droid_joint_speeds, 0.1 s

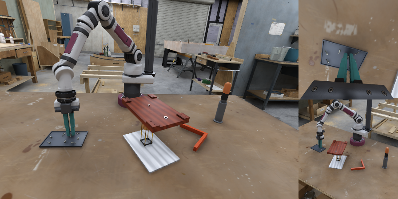R joints 40 46 101 -1 35 -65, 339 -262 20, 9 2 -100, -16 99 0, 6. Camera 910 -54 407, -91 16 -38, 15 99 7

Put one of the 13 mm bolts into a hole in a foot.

[-0.15, -0.20, -0.14, -0.45, 0.56, 0.01, 1.00]
